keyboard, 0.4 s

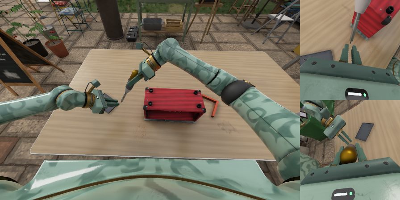R -91 350 330, -77 60 -22, -4 31 95, 34. L -181 456 276, 61 72 33, 49 0 -87, 11. Base. Head 0 57. Camera 591, 0 84 54, 100 0 0

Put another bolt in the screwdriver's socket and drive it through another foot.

R> x10 L> a7 r4 s3
